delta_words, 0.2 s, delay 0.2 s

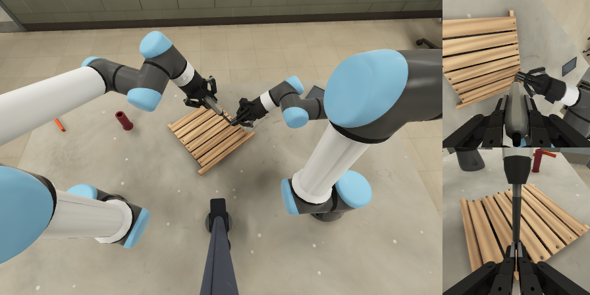R 63 764 512, -75 64 -14, -18 0 98, 2. L -44 607 495, 46 89 8, 77 -44 47, 27. Camera 844, 0 89 45, 100 0 0

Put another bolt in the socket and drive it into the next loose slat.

R right 0 close 2 L down 1 near 2 tipnear 12 ccw 24 tipright 2 close 10
